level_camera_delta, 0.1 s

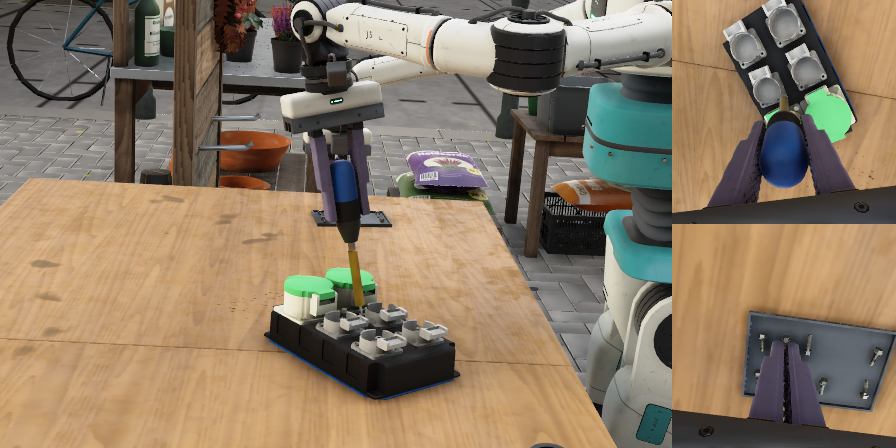R 29 588 2149, 0 100 -3, 99 0 14, 3. L 38 400 1481, 20 98 -3, -93 18 -31, 36. Base. Camera 1363, 2 27 96, 100 -6 0

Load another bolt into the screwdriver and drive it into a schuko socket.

R500502500500500500497 L510498499501500507465 B500500500
